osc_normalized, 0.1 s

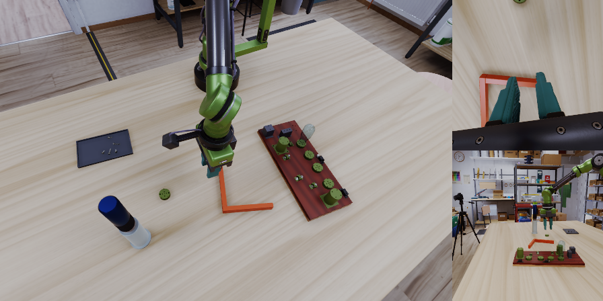R 374 -237 94, -6 -4 -100, -99 12 6, 26. Camera 622 -380 588, -45 34 -83, 52 85 7

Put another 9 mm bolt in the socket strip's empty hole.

[-0.079, -0.097, -0.001, -0.003, 0.011, 0.001, 0.45]
